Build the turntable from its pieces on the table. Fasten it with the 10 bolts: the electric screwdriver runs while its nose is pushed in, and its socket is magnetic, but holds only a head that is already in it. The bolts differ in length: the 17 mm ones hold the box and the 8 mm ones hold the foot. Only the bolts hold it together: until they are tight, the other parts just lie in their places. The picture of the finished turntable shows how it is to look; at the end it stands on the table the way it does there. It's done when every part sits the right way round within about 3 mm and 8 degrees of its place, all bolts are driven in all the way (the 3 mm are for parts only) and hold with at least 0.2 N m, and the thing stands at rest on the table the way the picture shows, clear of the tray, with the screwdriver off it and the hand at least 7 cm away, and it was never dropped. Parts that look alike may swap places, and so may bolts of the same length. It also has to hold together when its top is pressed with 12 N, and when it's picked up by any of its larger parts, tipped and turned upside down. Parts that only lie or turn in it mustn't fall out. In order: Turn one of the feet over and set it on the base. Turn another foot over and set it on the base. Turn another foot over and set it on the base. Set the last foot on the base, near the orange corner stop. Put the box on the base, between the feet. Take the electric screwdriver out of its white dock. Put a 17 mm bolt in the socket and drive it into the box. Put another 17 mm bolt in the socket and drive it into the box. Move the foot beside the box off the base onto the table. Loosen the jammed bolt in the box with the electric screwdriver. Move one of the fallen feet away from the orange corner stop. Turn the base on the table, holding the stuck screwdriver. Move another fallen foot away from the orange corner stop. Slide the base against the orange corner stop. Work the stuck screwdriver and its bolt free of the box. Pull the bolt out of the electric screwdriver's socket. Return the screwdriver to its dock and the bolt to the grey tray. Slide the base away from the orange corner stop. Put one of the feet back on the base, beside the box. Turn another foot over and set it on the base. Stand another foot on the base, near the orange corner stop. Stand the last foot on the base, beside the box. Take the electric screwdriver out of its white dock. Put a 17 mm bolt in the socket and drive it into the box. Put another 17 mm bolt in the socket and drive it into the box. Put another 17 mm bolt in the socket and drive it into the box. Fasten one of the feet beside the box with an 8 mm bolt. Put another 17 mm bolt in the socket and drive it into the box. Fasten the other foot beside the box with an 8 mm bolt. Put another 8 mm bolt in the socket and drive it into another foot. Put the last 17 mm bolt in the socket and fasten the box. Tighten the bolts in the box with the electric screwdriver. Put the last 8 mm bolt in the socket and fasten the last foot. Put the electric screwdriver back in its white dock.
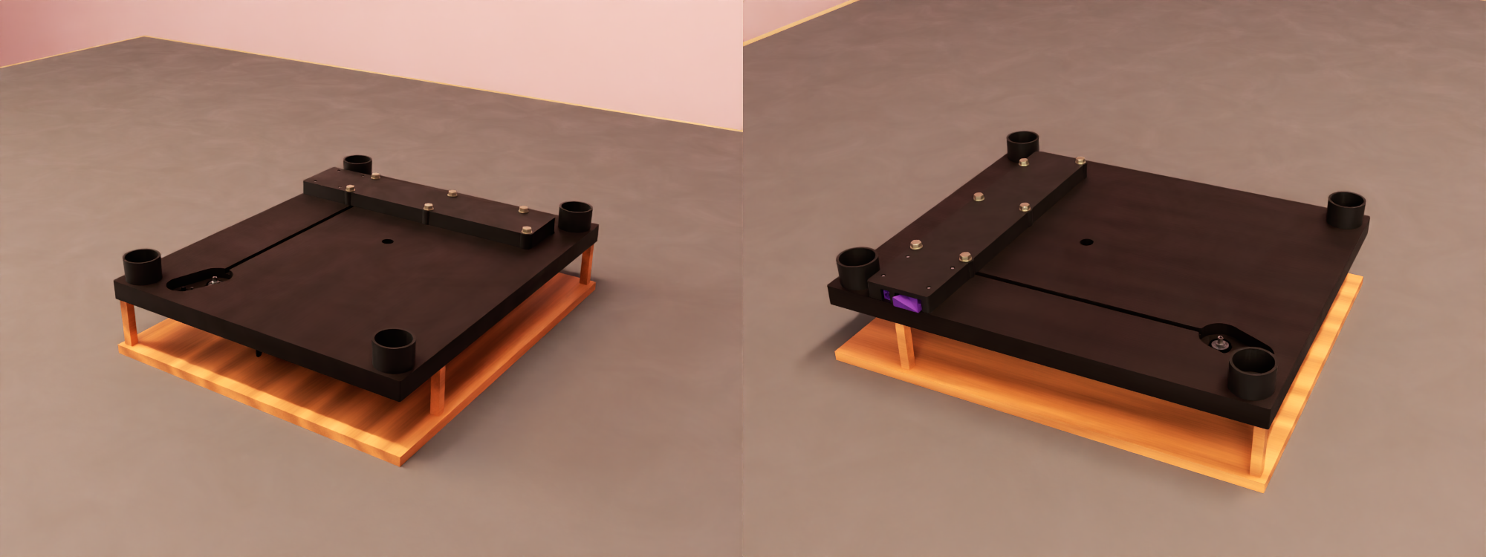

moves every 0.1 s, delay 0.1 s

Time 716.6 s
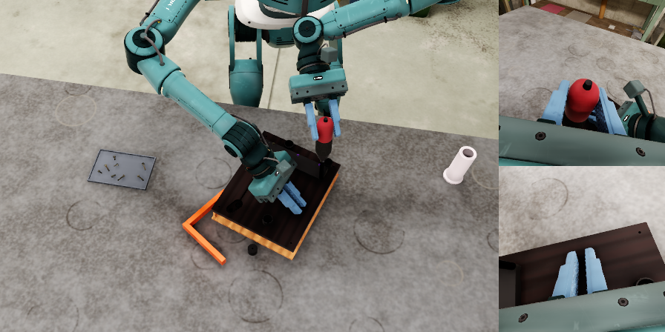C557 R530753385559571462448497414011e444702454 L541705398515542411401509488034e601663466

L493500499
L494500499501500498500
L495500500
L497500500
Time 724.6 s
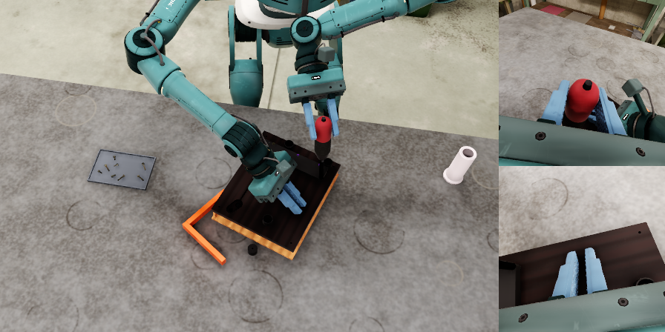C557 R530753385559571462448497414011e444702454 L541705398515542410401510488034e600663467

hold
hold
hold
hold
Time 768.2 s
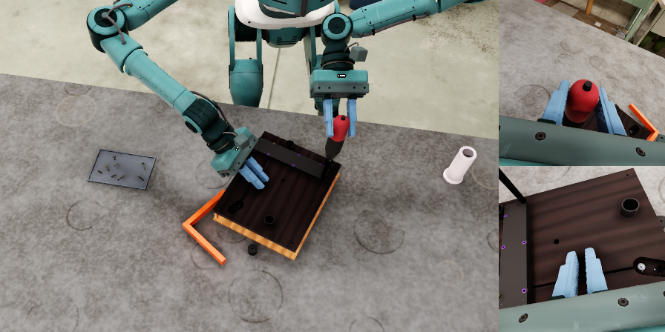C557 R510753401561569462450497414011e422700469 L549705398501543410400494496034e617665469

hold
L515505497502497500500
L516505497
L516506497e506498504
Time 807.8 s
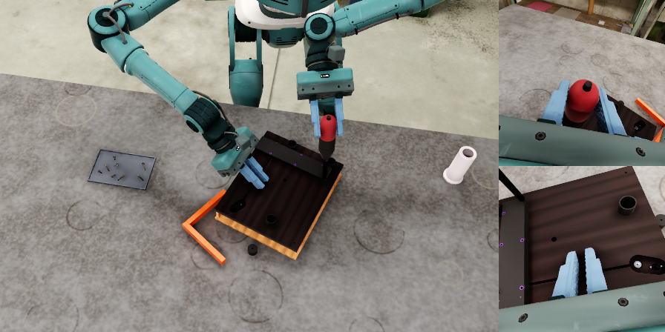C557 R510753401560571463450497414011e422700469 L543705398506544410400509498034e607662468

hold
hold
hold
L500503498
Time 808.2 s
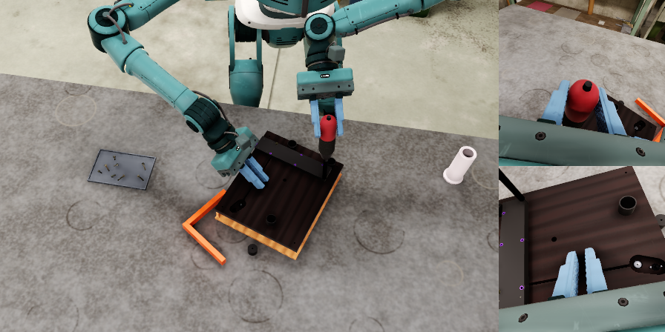C557 R510753401560571463450497414011e422700469 L543705398506544410400509498034e607662468

L500505498
L500506498
L500506497
hold
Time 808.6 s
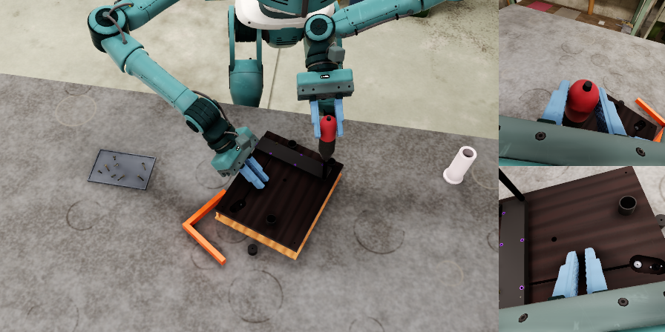C557 R510753401560571463450497414011e422700469 L543706398506543410400508497034e607663468

hold
hold
hold
hold
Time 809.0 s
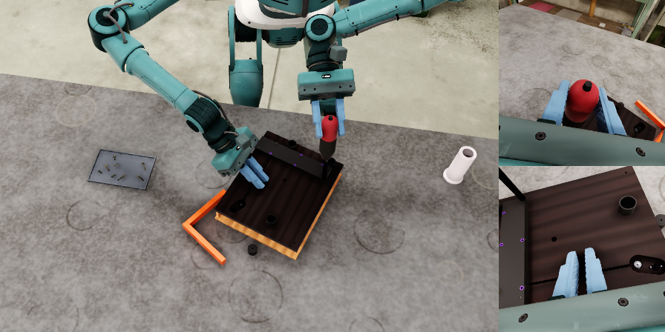C557 R510753401560571463450497414011e422700469 L543706399506542410400507496034e607663468

hold
hold
hold
hold
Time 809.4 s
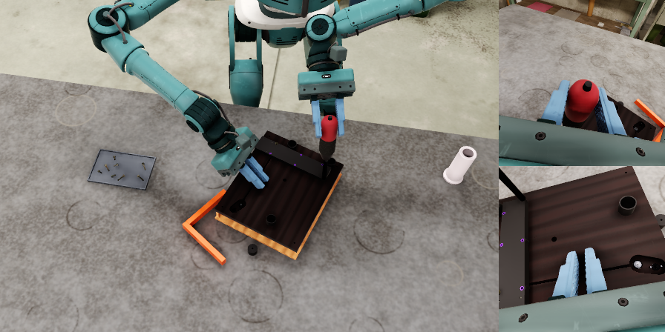C557 R510753401560571463450497414011e422700469 L543706399505542410400507497034e608663468

hold
hold
hold
hold
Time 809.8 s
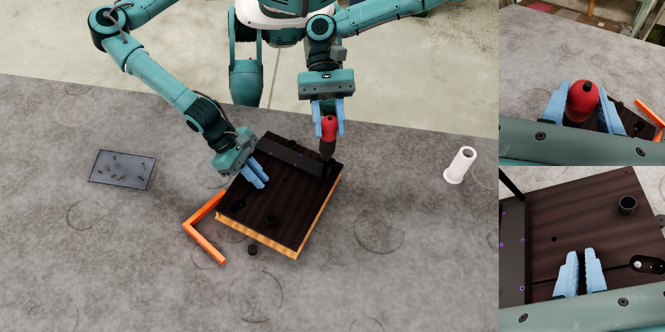C557 R510753401560571463450497414011e422700469 L543706399506543410400507497034e608663468

hold
hold
hold
hold
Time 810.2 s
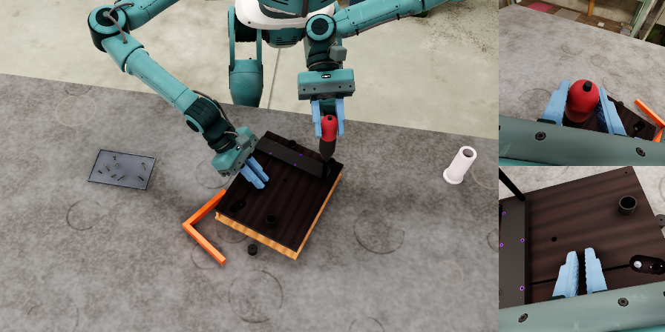C557 R510753401560571463450497414011e422700469 L543706399506543410400507497034e608663468

L498505496
L498503496
L498501496
L498501496
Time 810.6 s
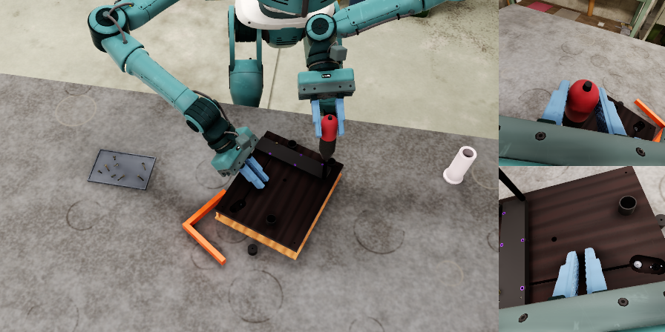C557 R510753401560571463450497414011e422700469 L543705399505543410400507497034e608663468

L498502496501500499500
L498502496
hold
hold
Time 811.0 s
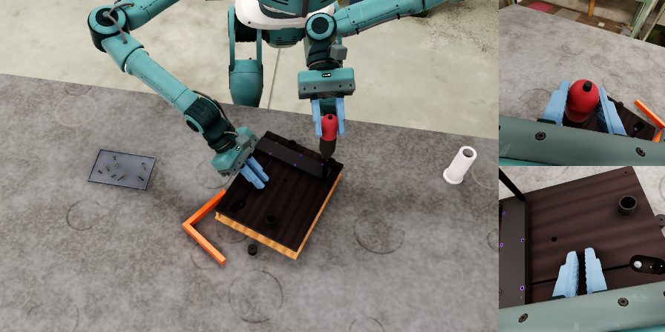C557 R510753401560571463450497414011e422700469 L543705399506543410400507497034e608662468

L498502496501501499500
hold
hold
hold
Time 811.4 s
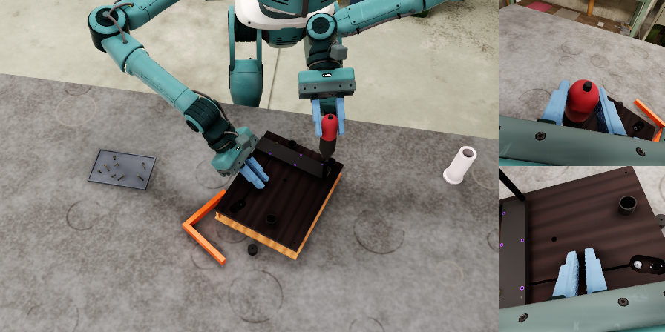C557 R510753401560571463450497414011e422700469 L543705399505543410400507498034e608662468

hold
hold
hold
hold
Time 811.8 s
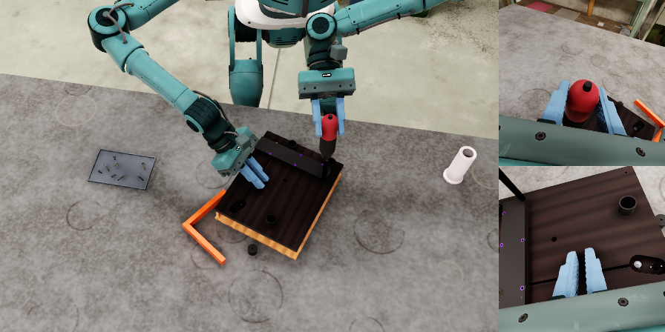C557 R510753401560571463450497414011e422700469 L543705399505543410400507497034e608662468

hold
hold
hold
hold
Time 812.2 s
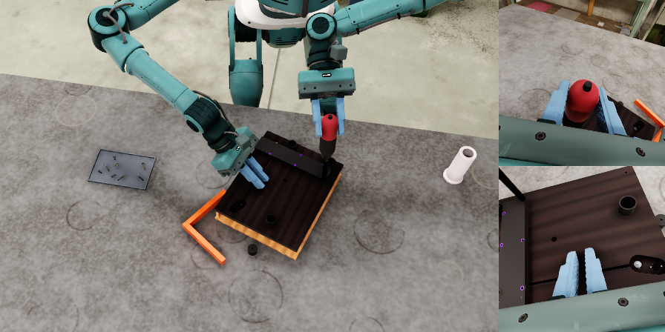C557 R510753401560571463450497414011e422700469 L543705399505543410400507497034e608662468

hold
L498502496
hold
hold
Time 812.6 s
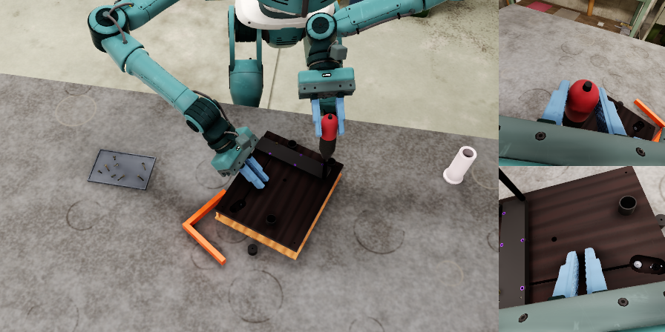C557 R510753401560571463450497414011e422700469 L543705399505543410400507497034e608662468

hold
hold
hold
hold
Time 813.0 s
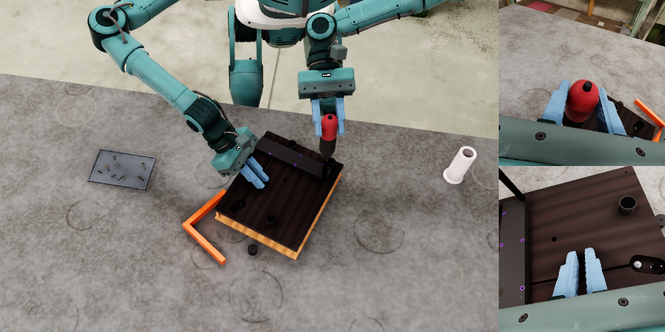C557 R510753401560571463450497414011e422700469 L543705399505543410400507497034e608662468

hold
hold
hold
hold
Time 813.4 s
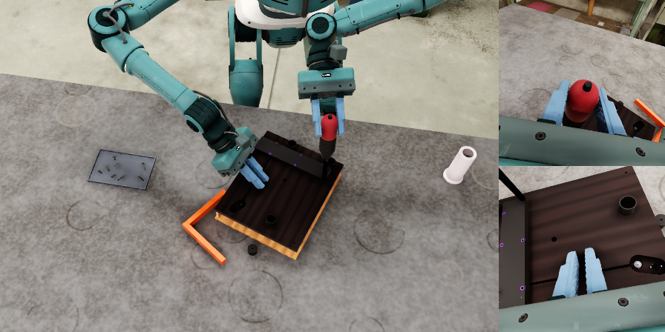C557 R510753401560571463450497414011e422700469 L543705399505543410400507498034e608662468

hold
hold
hold
hold
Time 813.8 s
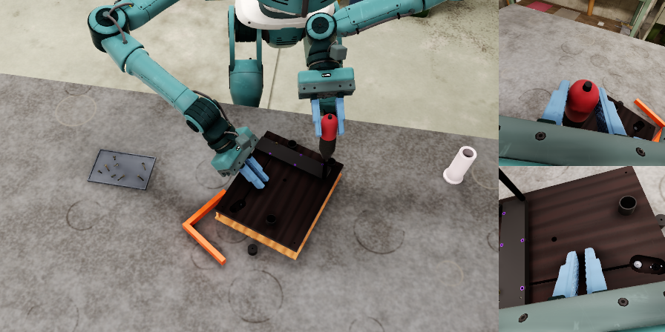C557 R510753401560571463450497414011e422700469 L543705399505543410400507498034e608662468

hold
hold
hold
hold
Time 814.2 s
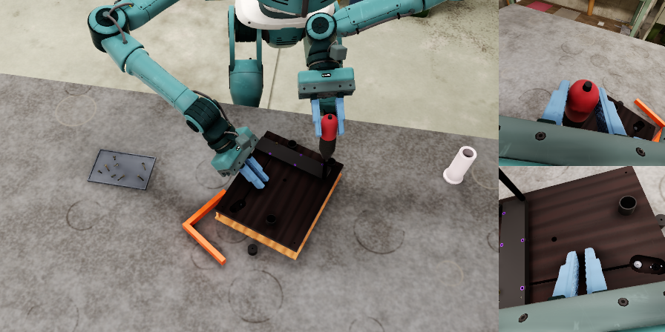C557 R510753401560571463450497414011e422700469 L543705399505543410400507498034e608662468

hold
hold
hold
hold
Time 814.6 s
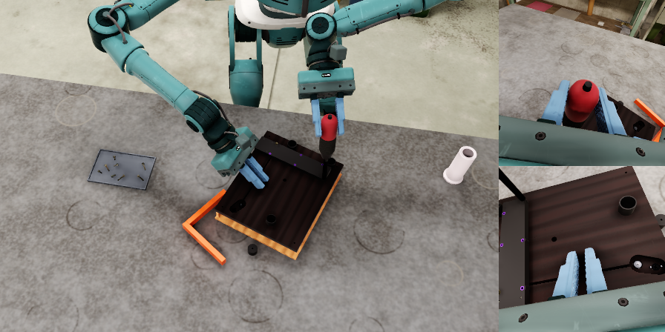C557 R510753401560571463450497414011e422700469 L543705399505543410400507498034e608662468

hold
hold
hold
hold
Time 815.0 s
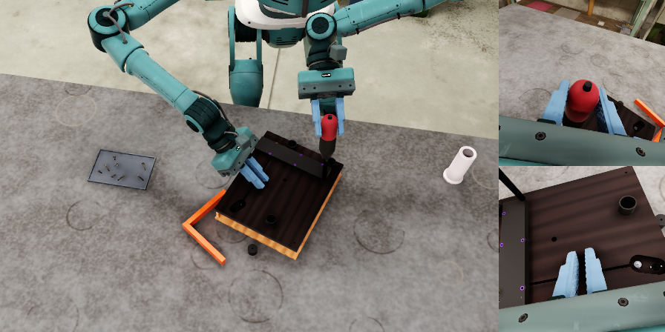C557 R510753401560571463450497414011e422700469 L543705399505543410400507498034e608662468

hold
hold
hold
hold
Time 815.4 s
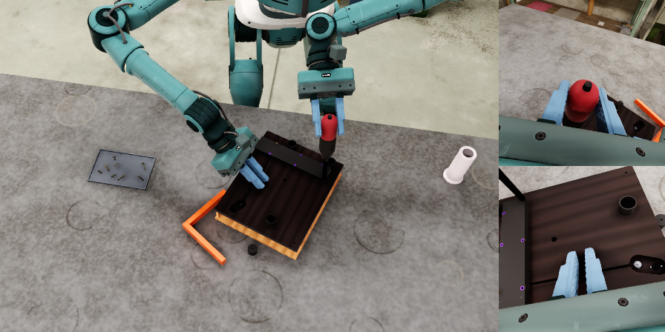C557 R510753401560571463450497414011e422700469 L543705399505543410400507498034e608662468

hold
hold
hold
hold
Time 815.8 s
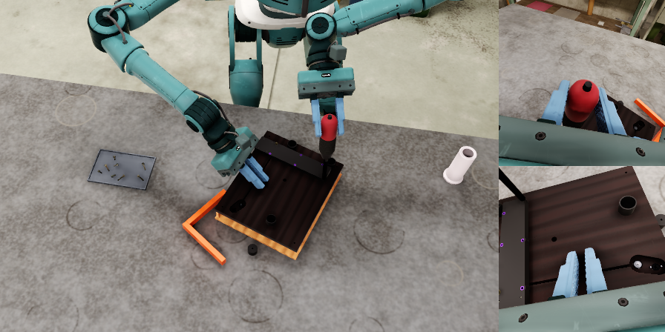C557 R510753401560571463450497414011e422700469 L543705399505543410400507498034e608662468

hold
hold
hold
hold
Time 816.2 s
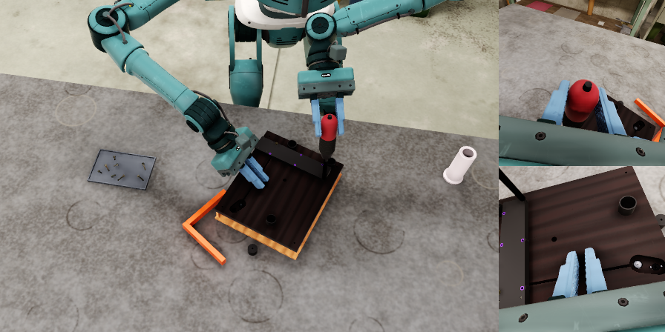C557 R510753401560571463450497414011e422700469 L543705399505543410400507498034e608662468

hold
hold
hold
hold
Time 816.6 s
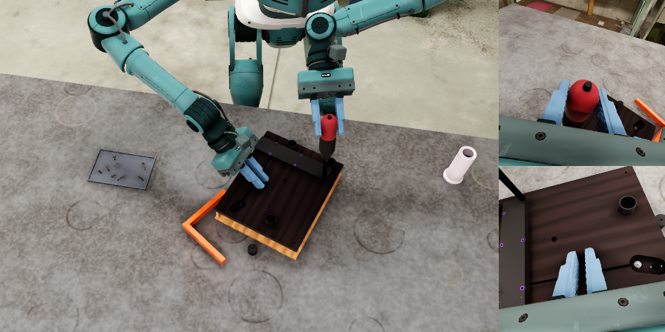C557 R510753401560571463450497414011e422700469 L543705399505543410400508498034e608662468

hold
hold
hold
hold
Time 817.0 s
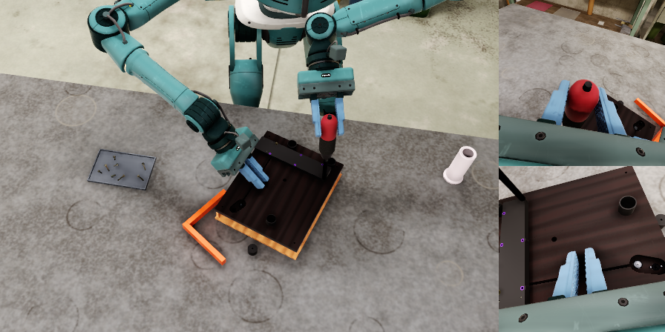C557 R510753401560571463450497414011e422700469 L543705399505543410400508498034e608662468

hold
hold
hold
hold
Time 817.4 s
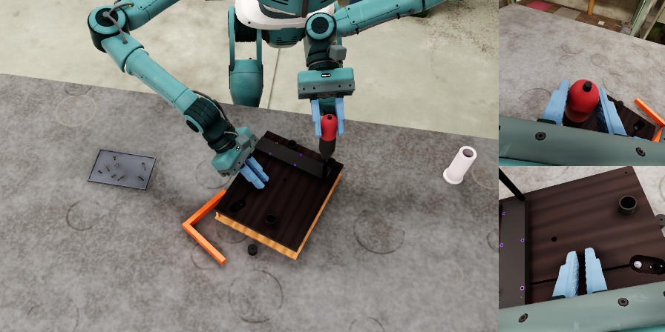C557 R510753401560571463450497414011e422700469 L543705399505543410400508498034e608662468

hold
hold
hold
hold
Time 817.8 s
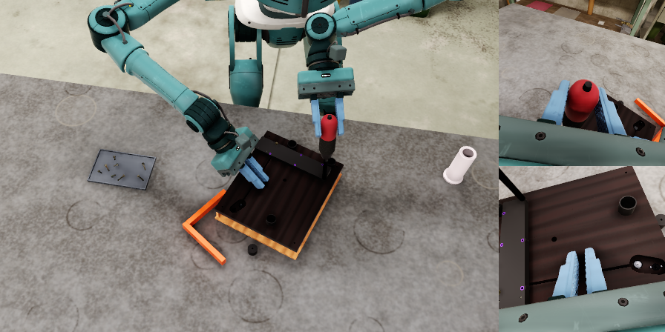C557 R510753401560571463450497414011e422700469 L543705399505544410400508498034e608662468

hold
hold
hold
hold
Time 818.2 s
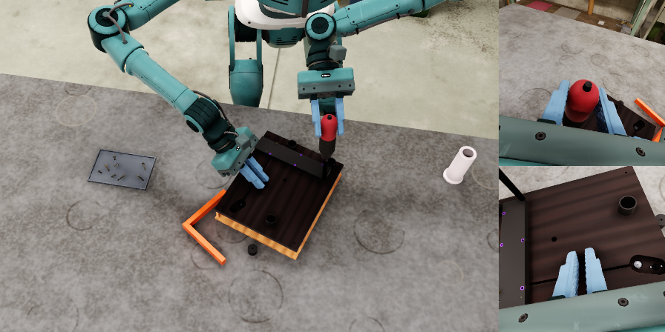C557 R510753401560571463450497414011e422700469 L543705399505544410400508498034e608662468

hold
hold
hold
hold
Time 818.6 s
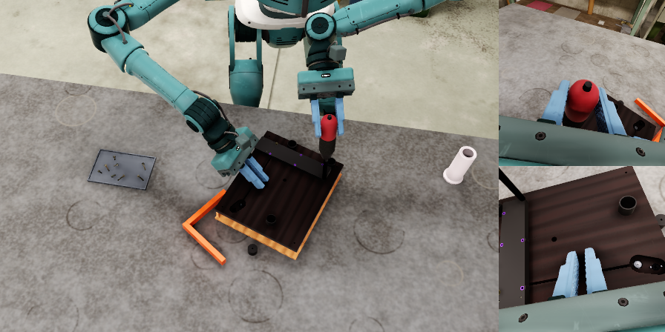C557 R510753401560571463450497414011e422700469 L543705399505544410400508498034e608662468

hold
hold
hold
hold
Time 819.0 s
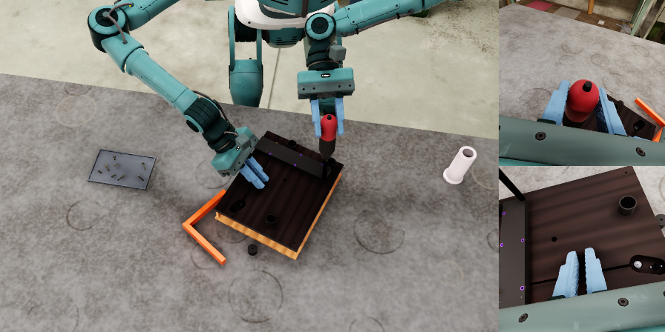C557 R510753401560571463450497414011e422700469 L543705399506544410400508498034e607662468

hold
hold
hold
hold
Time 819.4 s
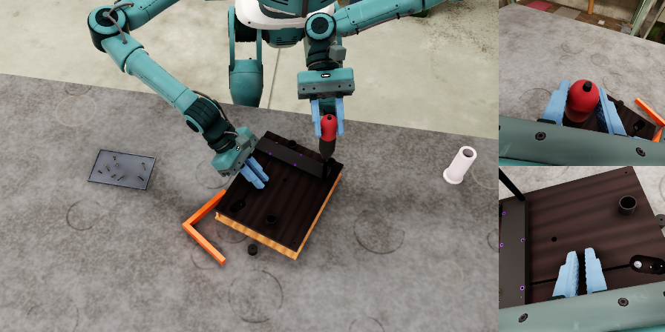C557 R510753401560571463450497414011e422700469 L543705399506544410400508498034e607662468

hold
hold
hold
hold
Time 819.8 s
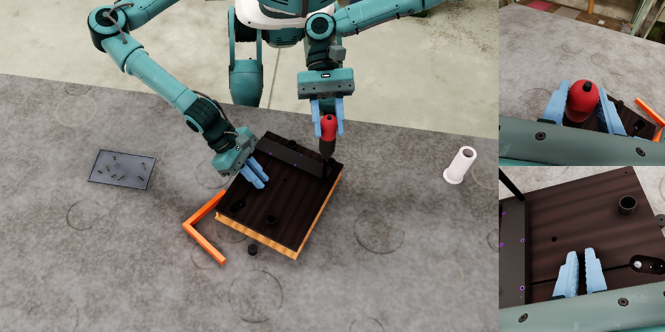C557 R510753401560571463450497414011e422700469 L543705399506544410400508498034e607662468

hold
hold
hold
hold
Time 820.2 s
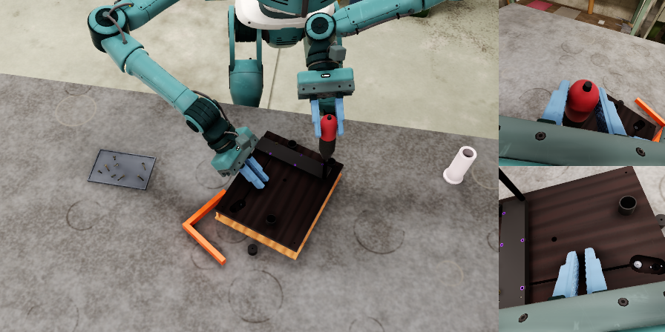C557 R510753401560571463450497414011e422700469 L543705399506544410400508498034e607662468

hold
hold
hold
hold
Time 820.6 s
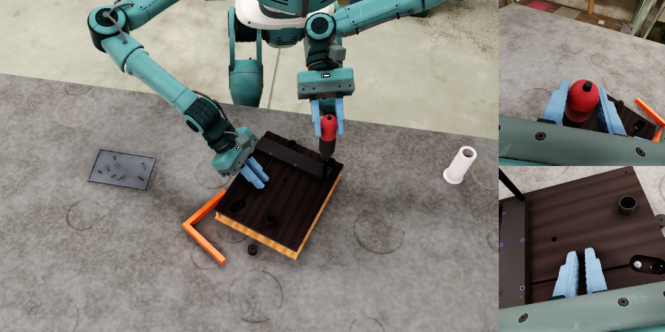C557 R510753401560571463450497414011e422700469 L543705399506544410400508498034e607662468

hold
hold
hold
hold
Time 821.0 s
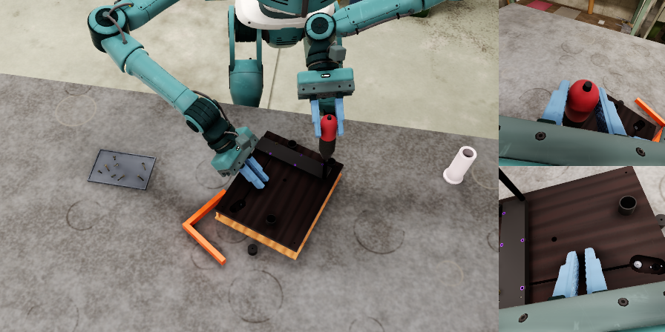C557 R510753401560571463450497414011e422700469 L543705399506544410400508498034e607662468

hold
L500501498
L500501499
L500501499499500501500
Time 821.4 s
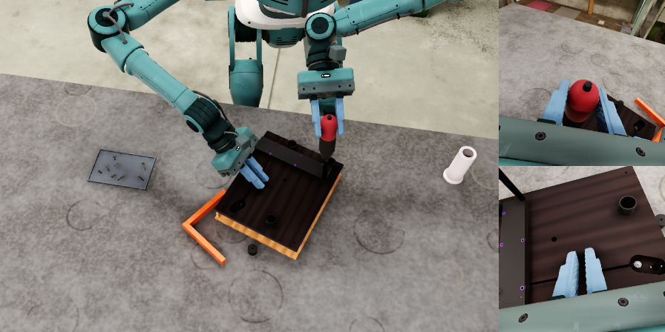C557 R510753401560571463450497414011e422700469 L543705399505544410400508498034e608662468

hold
L500500498499500501500
L501500499
hold
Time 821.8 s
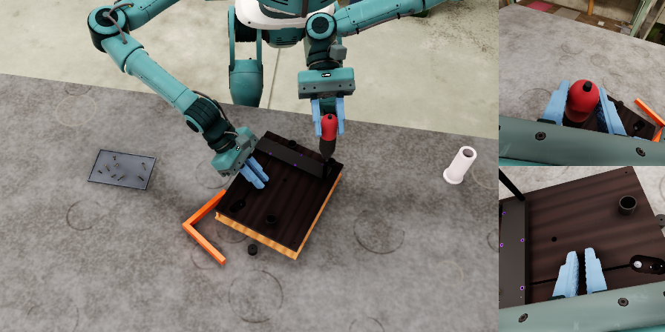C557 R510753401560571463450497414011e422700469 L543705399505543410400507498034e608662468

L501500499499500501500
hold
L500500498499500500500
hold
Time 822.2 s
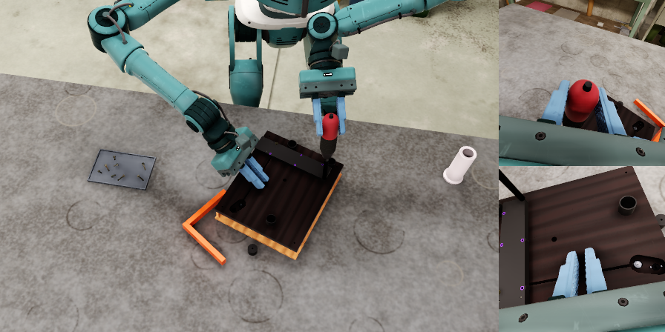C557 R510753401560571463450497414011e422700469 L544705399505543410400506498034e609662469

hold
hold
hold
hold
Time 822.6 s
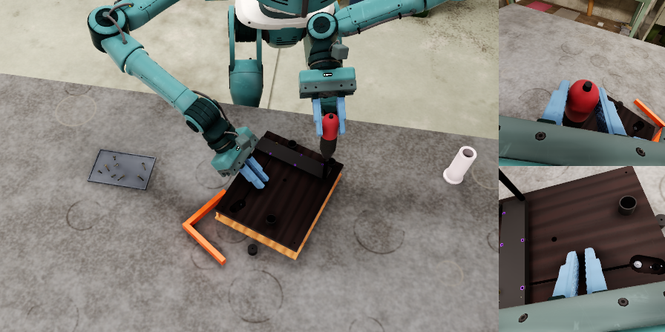C557 R510753401560571463450497414011e422700469 L544705399505543410400506498034e609662469

hold
hold
hold
hold
